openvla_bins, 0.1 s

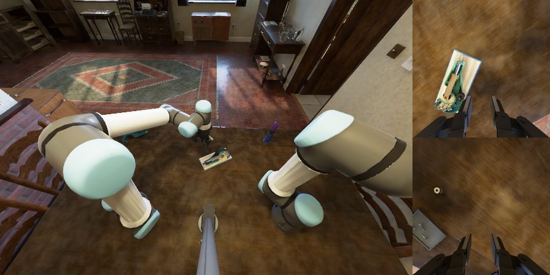R 632 81 875, -1 61 79, -84 42 -34, 34. L -11 24 880, 0 61 79, -76 -51 40, 32. Camera 857, 0 -61 -79

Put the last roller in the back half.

148 130 127 127 130 131 102 128 128 128 128 128 128 96
